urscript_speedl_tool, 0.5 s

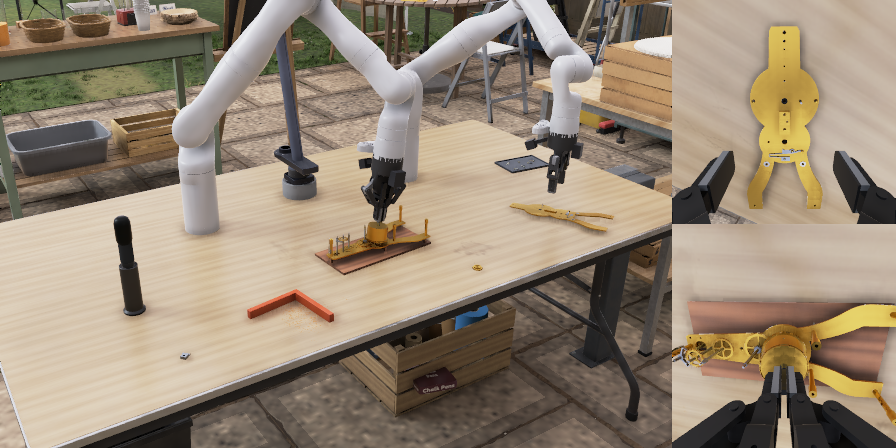R 103 775 1666, -12 99 -7, 81 14 57, 4. L 591 788 1862, -2 100 -6, 49 7 87, 85. Camera 876, 0 44 90, 100 1 0

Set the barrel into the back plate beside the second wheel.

speedl(in_tool([0.001, -0.007, 0.003, -0.08, -0.01, 0.00]), a=5) # right
rq_move(255) # right
speedl(in_tool([0.000, 0.000, 0.000, 0.00, 0.00, 0.00]), a=5) # left
rq_move(0) # left
